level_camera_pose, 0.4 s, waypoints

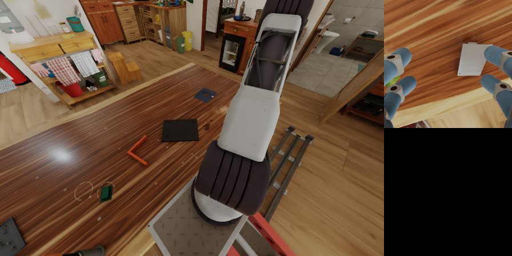R 390 481 777, 3 100 7, 92 -6 39, 79, tips 18 -47 147, 18 48 146, -18 48 146, -18 -47 146. Base. Head -45 50. Camera 1376, 0 77 64, 100 0 0
R598620444503600507592494539079t500500500i500500500m500500500r500500500 B500500500 E500500

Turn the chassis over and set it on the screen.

R612633453504600509595494530079
